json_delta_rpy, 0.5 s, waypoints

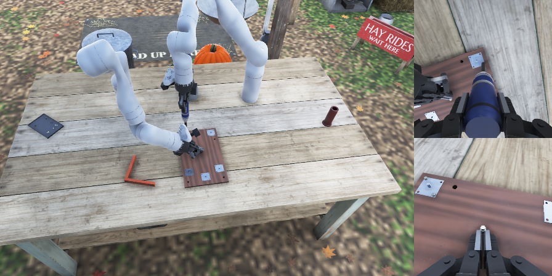R 408 -1 797, -18 68 -71, 97 26 0, 2. L 280 -47 960, 1 1 -100, -96 30 -1, 34. Camera 1171 -114 1844, -61 12 -78, 15 99 3

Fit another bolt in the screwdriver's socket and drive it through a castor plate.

{"right": {"position": {"x": 0.7, "y": -0.3, "z": -7.4}, "rotation": {"roll": -0.1, "pitch": 0.0, "yaw": -0.1}, "grip": 0.00}, "left": {"position": {"x": -0.6, "y": 0.2, "z": -4.0}, "rotation": {"roll": 0.1, "pitch": -0.2, "yaw": 0.0}, "grip": 0.01}}
